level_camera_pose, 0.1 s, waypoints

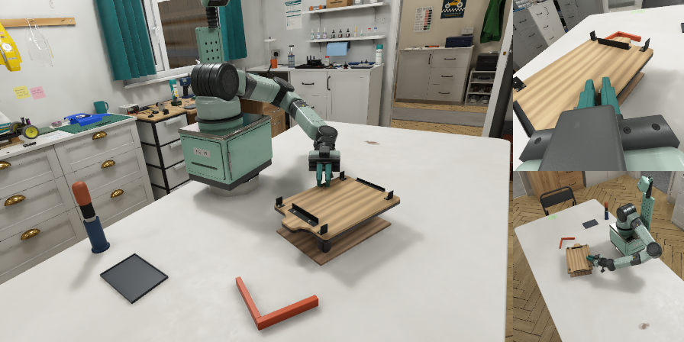R 162 413 812, -21 24 -95, -98 0 22, 13. Camera 517, -3 41 91, 100 8 0
R541603453479524405402500522013

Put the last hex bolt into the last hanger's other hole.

R541604453479525405402500521000
